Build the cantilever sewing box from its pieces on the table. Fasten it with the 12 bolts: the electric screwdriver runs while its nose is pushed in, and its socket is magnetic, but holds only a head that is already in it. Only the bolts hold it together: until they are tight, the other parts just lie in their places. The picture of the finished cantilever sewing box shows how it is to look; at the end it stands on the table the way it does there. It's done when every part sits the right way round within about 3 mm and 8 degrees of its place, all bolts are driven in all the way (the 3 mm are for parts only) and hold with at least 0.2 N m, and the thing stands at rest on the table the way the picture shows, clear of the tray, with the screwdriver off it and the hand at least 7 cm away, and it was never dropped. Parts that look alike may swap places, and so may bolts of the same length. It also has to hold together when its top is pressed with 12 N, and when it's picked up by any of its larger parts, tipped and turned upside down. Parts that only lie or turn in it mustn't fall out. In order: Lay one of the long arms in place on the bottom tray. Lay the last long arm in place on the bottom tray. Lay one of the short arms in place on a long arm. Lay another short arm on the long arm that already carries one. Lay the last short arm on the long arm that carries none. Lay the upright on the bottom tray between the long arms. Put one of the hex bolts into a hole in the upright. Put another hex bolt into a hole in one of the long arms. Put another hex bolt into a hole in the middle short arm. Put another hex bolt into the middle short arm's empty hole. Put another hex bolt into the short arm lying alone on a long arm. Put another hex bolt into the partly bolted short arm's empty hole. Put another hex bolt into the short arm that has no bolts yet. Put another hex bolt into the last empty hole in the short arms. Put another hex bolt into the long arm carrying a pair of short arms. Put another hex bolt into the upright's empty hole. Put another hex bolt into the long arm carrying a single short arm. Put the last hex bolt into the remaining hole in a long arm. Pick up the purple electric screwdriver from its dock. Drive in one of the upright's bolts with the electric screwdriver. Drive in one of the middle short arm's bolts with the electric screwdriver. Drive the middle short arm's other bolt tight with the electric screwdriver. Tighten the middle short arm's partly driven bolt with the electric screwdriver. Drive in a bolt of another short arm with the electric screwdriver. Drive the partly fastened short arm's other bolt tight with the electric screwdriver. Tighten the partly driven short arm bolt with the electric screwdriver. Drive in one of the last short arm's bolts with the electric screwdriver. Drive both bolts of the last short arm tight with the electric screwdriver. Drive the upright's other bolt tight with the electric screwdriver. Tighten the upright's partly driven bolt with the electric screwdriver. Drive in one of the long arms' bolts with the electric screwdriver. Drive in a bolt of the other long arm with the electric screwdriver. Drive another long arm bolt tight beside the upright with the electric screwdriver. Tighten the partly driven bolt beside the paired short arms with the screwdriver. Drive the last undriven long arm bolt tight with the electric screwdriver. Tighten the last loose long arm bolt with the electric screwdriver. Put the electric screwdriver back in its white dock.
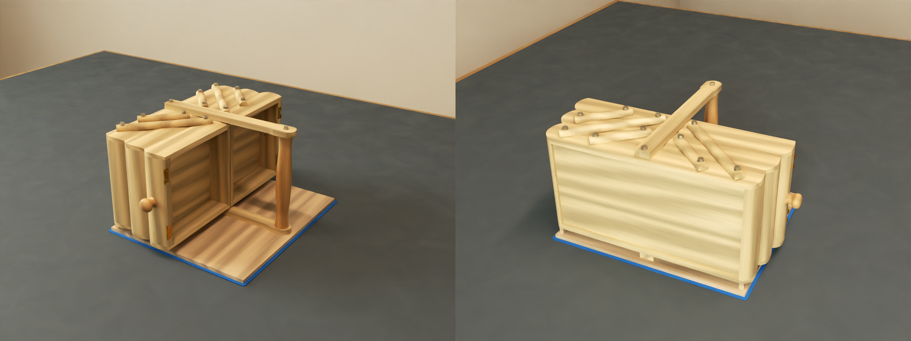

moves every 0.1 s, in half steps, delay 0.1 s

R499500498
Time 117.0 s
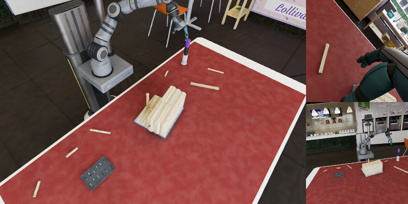C552 R548651498500600500574500433081t513490603i518589604m503589605e452629520

hold
hold
hold
hold
hold
R500498498
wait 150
R499498498
R499488498e500488500
R499470496e500472500
R499454496e500454500
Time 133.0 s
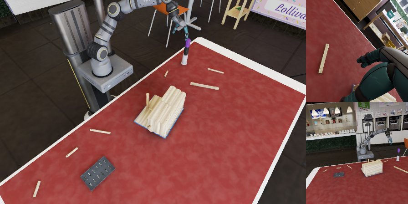C552 R548650498500600500574500433081t513490603i518589604m503589605e452628520

R501450496e500450500
R500458498e500456500
R500474498
hold
R499498498
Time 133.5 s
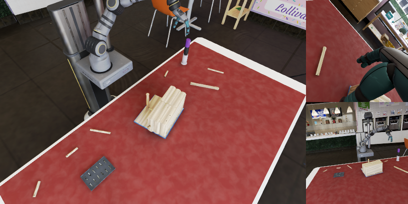C552 R548641498500600500574500433081t513490603i518589604m503589605e453619520

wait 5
Rm500499500
Ri498500500m500484499
Ri496500500m500463488
Ri496500500m501452468
Ri497500500m502463463
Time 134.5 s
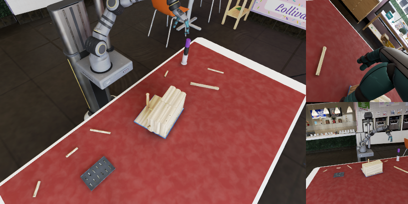C552 R548641498500600500574500433079t513490603i516589604m503573604e452619520

Rm502483472
hold
Rm500498494
Rm500500495
hold
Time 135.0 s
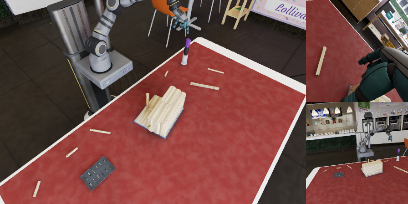C552 R548641498500600500574500433061t513490603i513589604m505537566e452619520

Rm500500498
hold
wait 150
B499500500
B493504500
B481511500
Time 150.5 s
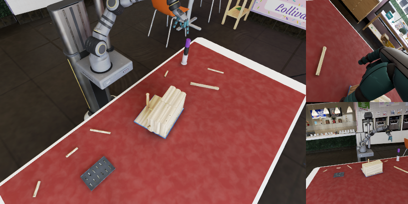C552 R548641498500600500574500433061t513489603i513589604m505536562e452619520

B467518499
B456524499
B450527499
B448529500
B451527500
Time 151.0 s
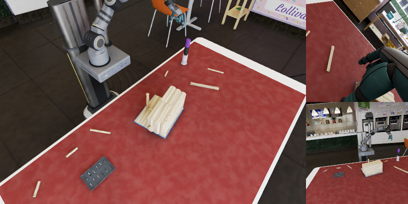C552 R542641516500600500574500433061t513489603i513589604m505536562e446619539

B458523499
B468517499
B482510500
hold
hold
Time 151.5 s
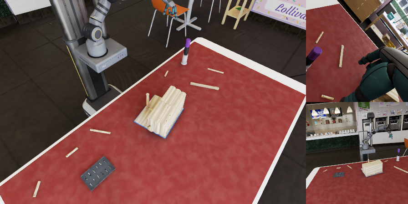C552 R534641537500600499574499432061t513489603i513589604m505536562e439619559

hold
hold
hold
hold
hold
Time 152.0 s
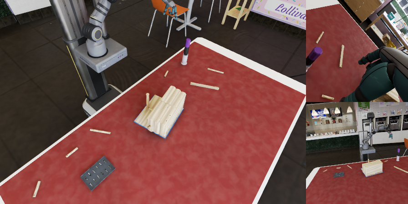C552 R535641537500600500574500433061t513489603i513589604m505536562e439619560

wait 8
R494496492
R484490480500504500500
R472488463502508499500
R459494441502514499500
R444506423502518499500t500505501i500496501
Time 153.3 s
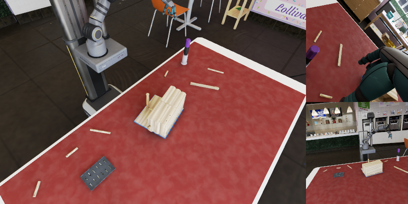C552 R532640534501600500572500431061t513489603i513589604m505536562e437618559

R431516410502520499500t500509500i499491499
R424524404502520499500t500511496i500488495
R425528402502518499500t500513489i500486487
R427532400500518498500t500512487i500489488
R427536399500518498500t500511490i500490492
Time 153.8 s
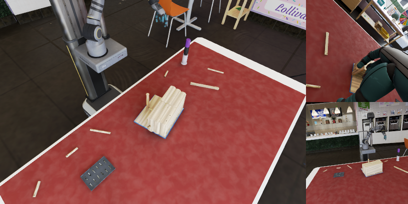C552 R518643515502600502562500421041t513502601i513574600m505536562e426612559

R425538398500518498500t501511495i501490497e482498508
R425536398502518499500t501510498i501490499
R425536398500518498500t501511499i501495500
R425538398500518498500i501495500
R425542398500518498500t499500500i500498500
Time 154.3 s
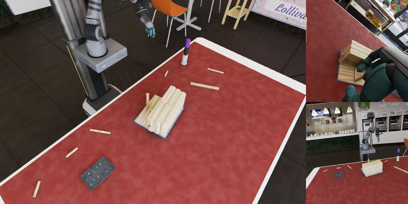C552 R501652493505600503551500414017t514518591i514560591m505536562e420610559

R425542400500518498500t500501499i501492497m500500498
R425544402500516498500t501509496i503485493m500500497
R424546404500516498500t502517493i504481490
R424550404500516498500t502516494i502487494m500500497
R425550402500518498500t500494503i498511506m500500502
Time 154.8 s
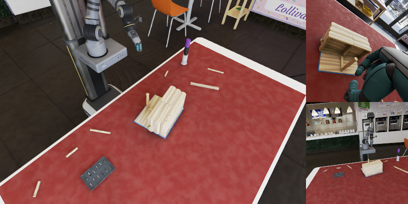C552 R485662470507600503539500408000t515529587i517545586m505536560e419606552

R427548402500516498500t499491503m500500503
R427544402500516498500t499491504
R428544403500516498500
R428546405499518498500t500498501e488488419
R432546412499516498500
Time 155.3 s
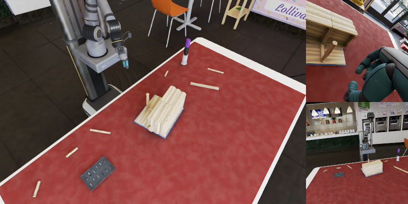C552 R468673449509600504527501404009t514524590i515555592m505536562e418602537

R443540427500514498500
R453530439500510498500
R460524443499510498500
R453528431497510497500
R442540416499514498500
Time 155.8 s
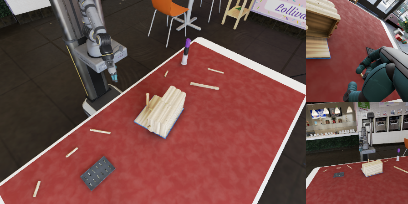C552 R455681432511599503517501401010t514523590i515556592m505536562e407601517

R432550406500516498500
R430554403500516498500
R430554403499516498500
R428554405499518498500e472546426
R426556406499518498500
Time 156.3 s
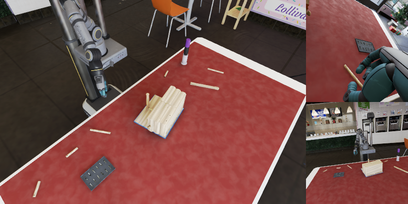C552 R441692412514599502505501400010t514523590i515556592m505536562e396608497

R426558406499518498500
R427560409498518500500
R430558414498518500500
R440556424496518499500
R454550436497516497500
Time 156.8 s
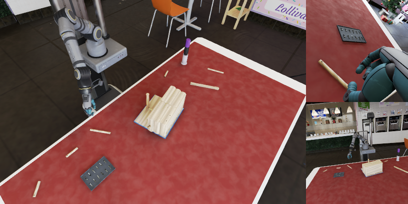C552 R425706392516599500492502400010t514523590i515556592m505536562e391621481

R470542454499512498500e498546467
R480534471498508500500
R489520485
R497508495
hold
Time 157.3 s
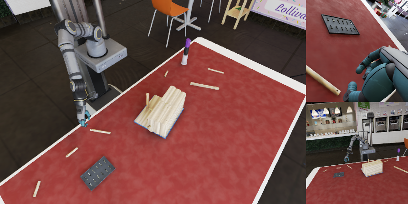C552 R418716382517598498483501401010t514523590i515556592m505536562e391631474

hold
hold
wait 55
R507506497
R517518496
R532534493
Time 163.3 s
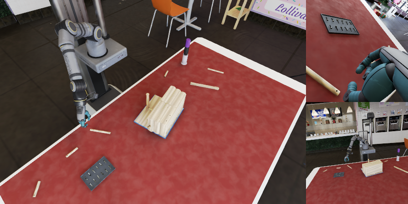C552 R418716382517599497483500401010t514523590i515556592m505536562e392631474

R547550491
R554560488
R554566488e542546471
R544562490
R526554494
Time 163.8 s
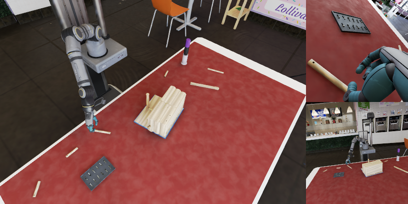C552 R427727380517599498483501401010t514523590i515556592m505536562e399638469

R511538496
hold
hold
R500500500
hold
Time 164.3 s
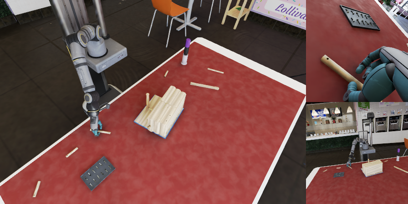C552 R431735379517599497483500401010t514523590i515556592m505536562e403643466

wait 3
R500500500
R500502500
R500504500
R502504500
R502504500
R500504500
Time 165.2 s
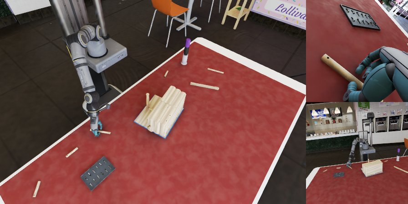C552 R431736379517599497483500401010t514523590i515556592m505536562e404643466

R500506500
Rt500503500i500497500
Rt500502499i500498499
R500504500t500504499i500497499m500500498
R500504500i500497499m500500497
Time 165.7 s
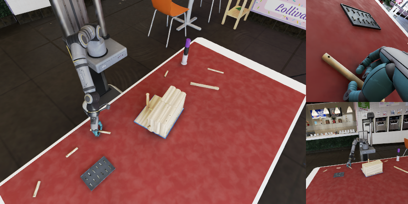C552 R431737379517599497483500401008t514524590i515554591m505536562e404644466

R500504500
Rm500500497
R500506498t500502500m500500497
Ri500499500
Ri500499500m500500498
Ri500499500m500501498
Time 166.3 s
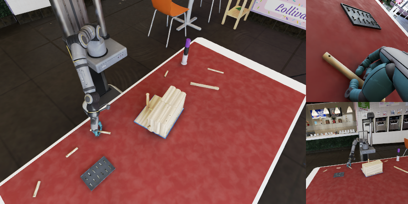C552 R431737379517599497483500401003t515528589i515551590m505536556e404644466

R502504500t500502500i500499500
Ri500499500
Ri500499500
Ri500499500
hold
Ri500499500
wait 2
Rt500502500
hold
Ri500498500
hold
Re568490506
R500500500t501503500i501497500
R500486500i501496500m500500499
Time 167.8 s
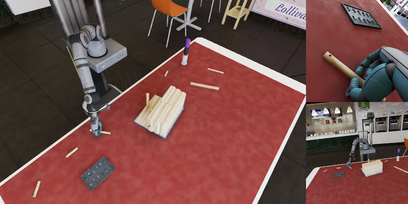C552 R431737379517598498483501401001t514530589i515551590m505537555e406644466

R500472498m500500498
R500462498t500505498i500495498
R500466500
R500478500
hold
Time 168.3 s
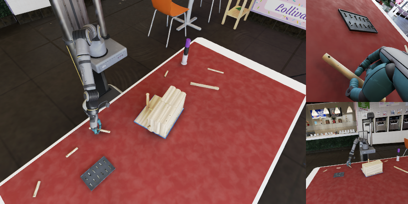C552 R431731379517599497483500401001t514529590i515549591m505537553e411639468

hold
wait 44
R502496500
R506480501500498500500
R513462505500496500500
R532444514500492500500
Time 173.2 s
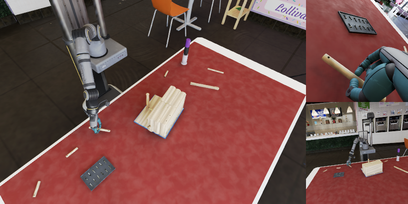C552 R432729379517599497484500401001t514529590i515549591m505537553e411638468

R550434524500488498500
R574426534500486498500
R584424543500484498500
R595424549500484498500
R599426552500484498500
